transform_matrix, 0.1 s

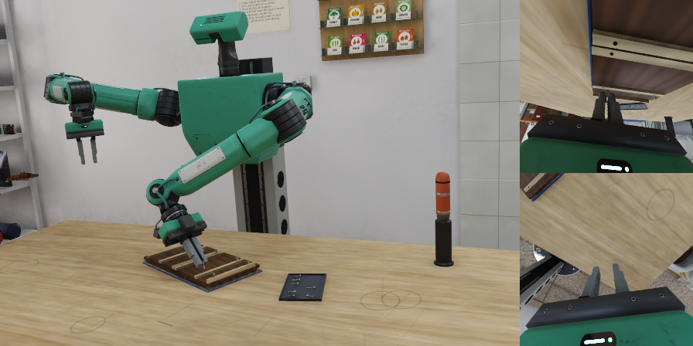R 481 -293 272, -1 0 -100, 70 -71 -1, 24. L 675 206 53, 25 62 -74, -91 41 3, 6. Base. Camera 1797 937 528, -88 -43 -19, -42 90 -8
right matrix: 0.712 0.702 -0.007 0.481 0.702 -0.712 0.004 -0.293 -0.002 -0.007 -1.000 0.272; gripper: 0.024
left matrix: -0.323 -0.912 0.252 0.675 -0.668 0.408 0.622 0.206 -0.670 0.033 -0.742 0.053; gripper: 0.006
base: 0.000 0.000 0.000

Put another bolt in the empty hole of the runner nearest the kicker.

right matrix: 0.712 0.702 -0.006 0.482 0.702 -0.712 0.004 -0.293 -0.002 -0.007 -1.000 0.272
left matrix: -0.314 -0.909 0.274 0.680 -0.671 0.417 0.613 0.204 -0.672 0.008 -0.741 0.049; gripper: 0.000
